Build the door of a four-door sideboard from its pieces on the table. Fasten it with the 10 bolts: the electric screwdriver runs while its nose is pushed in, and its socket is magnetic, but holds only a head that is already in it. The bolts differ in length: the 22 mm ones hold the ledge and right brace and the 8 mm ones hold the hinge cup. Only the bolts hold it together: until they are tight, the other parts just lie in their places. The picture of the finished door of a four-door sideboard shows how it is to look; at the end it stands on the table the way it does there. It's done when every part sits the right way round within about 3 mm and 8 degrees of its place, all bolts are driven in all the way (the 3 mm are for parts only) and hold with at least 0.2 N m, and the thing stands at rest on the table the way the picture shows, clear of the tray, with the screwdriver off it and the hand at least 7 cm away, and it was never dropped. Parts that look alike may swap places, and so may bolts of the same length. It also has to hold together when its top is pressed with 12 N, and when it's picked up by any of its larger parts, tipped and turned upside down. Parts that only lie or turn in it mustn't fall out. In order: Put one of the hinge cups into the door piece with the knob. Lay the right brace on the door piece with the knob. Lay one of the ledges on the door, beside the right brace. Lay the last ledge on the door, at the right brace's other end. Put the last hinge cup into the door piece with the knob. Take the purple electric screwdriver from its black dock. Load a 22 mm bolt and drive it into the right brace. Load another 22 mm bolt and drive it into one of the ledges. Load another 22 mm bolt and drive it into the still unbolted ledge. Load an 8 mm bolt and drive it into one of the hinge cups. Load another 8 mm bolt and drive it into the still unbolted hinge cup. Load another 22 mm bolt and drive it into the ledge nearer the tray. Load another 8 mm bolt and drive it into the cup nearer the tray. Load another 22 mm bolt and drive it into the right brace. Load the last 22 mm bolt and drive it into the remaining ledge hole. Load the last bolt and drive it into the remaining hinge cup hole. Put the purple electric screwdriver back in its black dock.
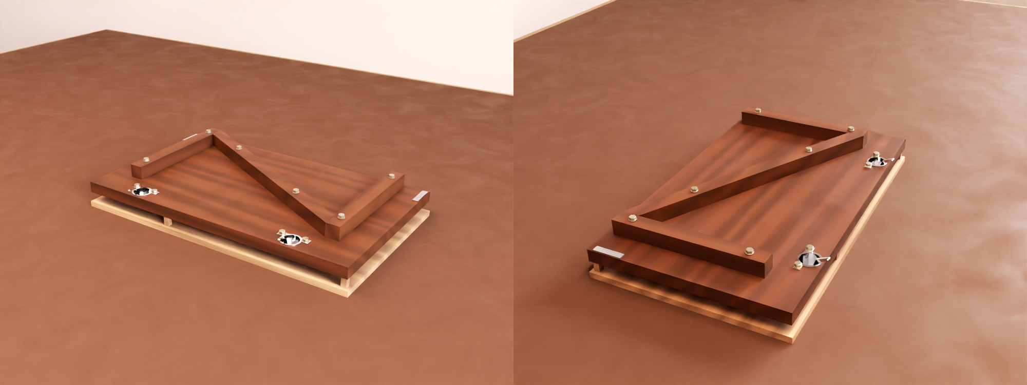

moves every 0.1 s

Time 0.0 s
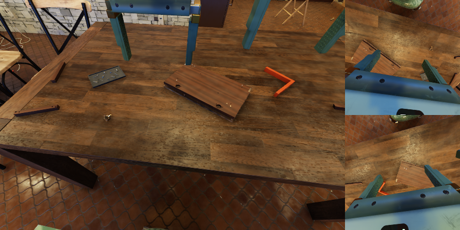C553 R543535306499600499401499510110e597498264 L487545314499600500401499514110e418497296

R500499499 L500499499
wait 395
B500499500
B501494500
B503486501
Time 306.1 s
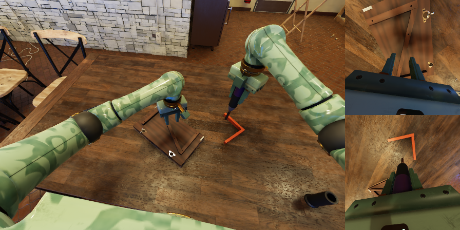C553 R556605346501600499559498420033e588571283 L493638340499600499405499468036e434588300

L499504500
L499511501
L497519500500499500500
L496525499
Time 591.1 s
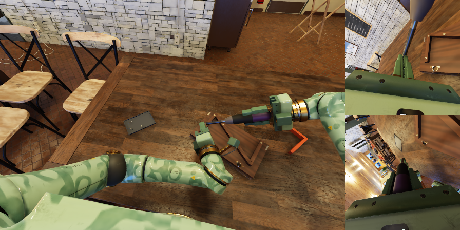C553 R557604323413548514540584464033e608592243 L524624329500526597541588476002e452605278

L501498498497503500500
L500499499496503500500
hold
hold
hold
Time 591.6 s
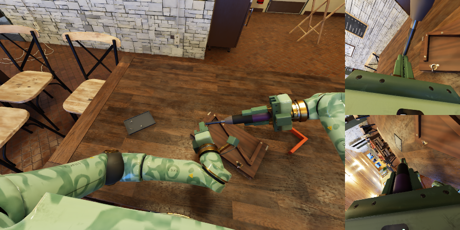C553 R557605323413547514540584464033e608593243 L523625329502530595540587471002e451605279

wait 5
L499500499
hold
L500500499
L502499499497502501500
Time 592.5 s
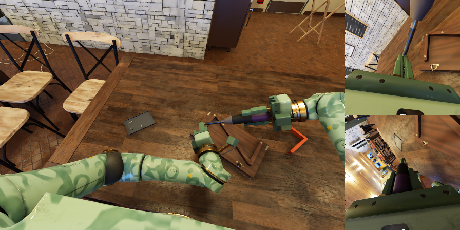C553 R557605323413548514540584464033e608593243 L523625329503530595540587471002e451605279

L502499499492505502500
L502498499491505501500
L502498499494504501500
L502500499501499500500
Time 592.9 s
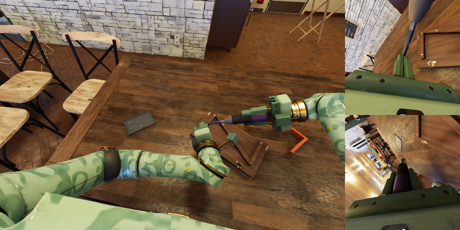C553 R557605323413547514540584464033e608593242 L524625328507540591536584460002e449604281

L502500499510495498500
L501499499515492497500
L501498499516492497500
L500498499507497499500
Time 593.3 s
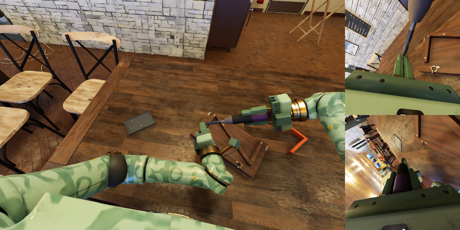C553 R557605323413548514541584464033e608592243 L524625329498523597542588480002e454606277

L500499499495504501500
L499499500491506501500
L500500500
hold
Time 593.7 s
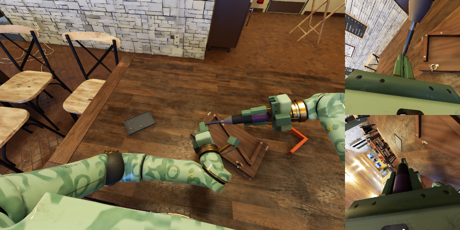C553 R557605323413548515540584464033e608593242 L524625329503530595540587471002e451605279

hold
L500499499
hold
hold
